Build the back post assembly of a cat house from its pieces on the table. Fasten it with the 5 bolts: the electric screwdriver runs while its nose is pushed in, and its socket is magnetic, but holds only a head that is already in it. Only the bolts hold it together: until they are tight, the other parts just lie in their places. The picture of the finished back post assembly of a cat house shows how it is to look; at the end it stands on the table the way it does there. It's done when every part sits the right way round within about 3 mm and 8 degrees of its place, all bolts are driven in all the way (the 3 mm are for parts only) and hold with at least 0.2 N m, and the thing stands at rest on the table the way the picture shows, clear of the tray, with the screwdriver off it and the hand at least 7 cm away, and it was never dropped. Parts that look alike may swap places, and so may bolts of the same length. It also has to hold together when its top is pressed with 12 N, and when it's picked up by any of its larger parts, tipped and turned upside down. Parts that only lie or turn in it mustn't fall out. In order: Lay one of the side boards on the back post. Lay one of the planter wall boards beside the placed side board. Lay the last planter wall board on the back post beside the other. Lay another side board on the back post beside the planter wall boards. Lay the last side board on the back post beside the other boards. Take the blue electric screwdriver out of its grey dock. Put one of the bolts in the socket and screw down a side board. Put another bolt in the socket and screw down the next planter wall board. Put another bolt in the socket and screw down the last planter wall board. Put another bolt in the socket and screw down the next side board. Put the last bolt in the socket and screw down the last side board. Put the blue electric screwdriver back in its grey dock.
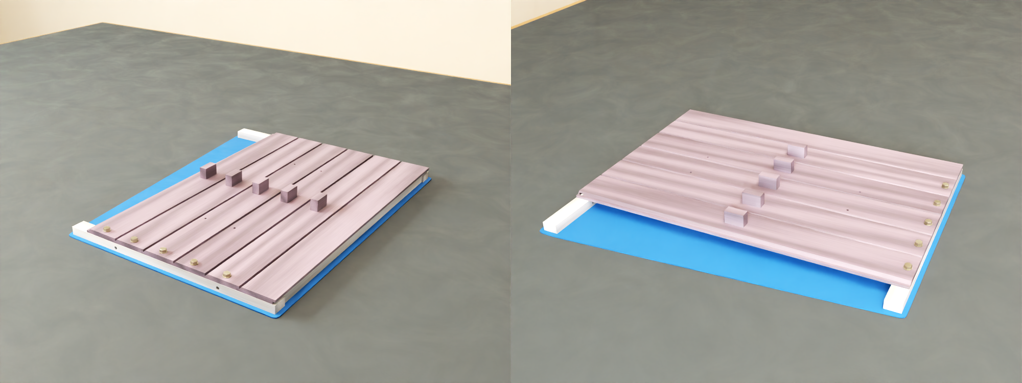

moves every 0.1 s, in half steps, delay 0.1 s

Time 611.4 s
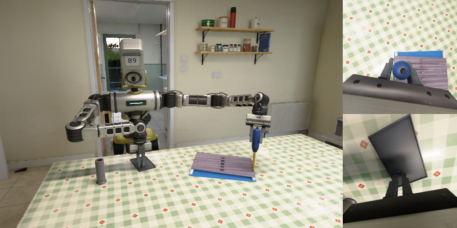C515 R460637498500600500595500530011e390581477 L600597480478586454410500543033e572564564

L500498500
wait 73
R500504500500496500500 L500502500
R503508500500492500500 L500508500
R503510500 L500510500
R501510499 L500510500
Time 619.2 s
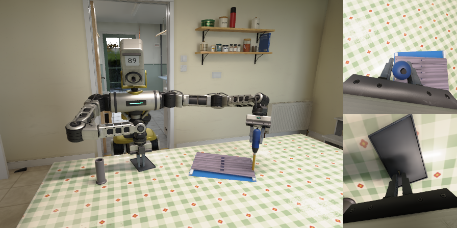C515 R460638498500600500594500533011e391582477 L600598479478586454410500543033e572564564

R500510500 L500512500
hold
R500504500 L500510500
R500504500500498500488
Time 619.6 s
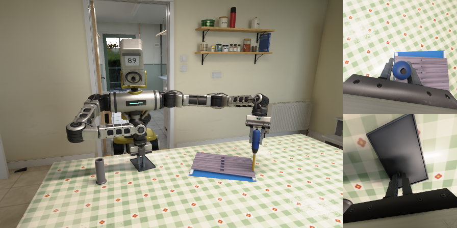C515 R460640498500600500594500534011e391582477 L600599480478586454410500543033e572565564

hold
R501504501500500500500
hold
hold
